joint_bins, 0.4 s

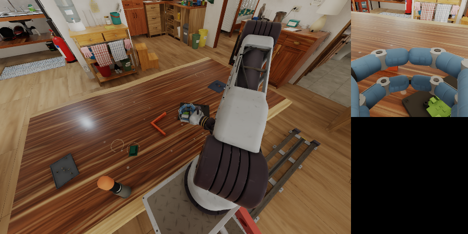R joints 57 64 142 110 92 -119, 664 -161 865, 96 25 -12, 26 -96 7, 0, tips 18 -7 130, 18 6 130, -18 9 131, -18 -9 131. Torso joints 422. Base. Head -34 50. Camera 270 147 1388, 53 -36 -77, -56 -83 0

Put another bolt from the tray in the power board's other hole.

144 138 108 123 121 136 0 128 128 128 128 128 128 128 128 128 128 128 128 128 128 128 128 128 128
